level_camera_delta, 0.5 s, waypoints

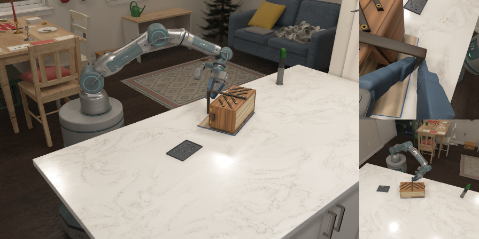R 144 817 1787, -35 74 -57, -85 1 53, 9. Base. Camera 1674, -1 47 88, 100 1 0

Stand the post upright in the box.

R503499498501501501491
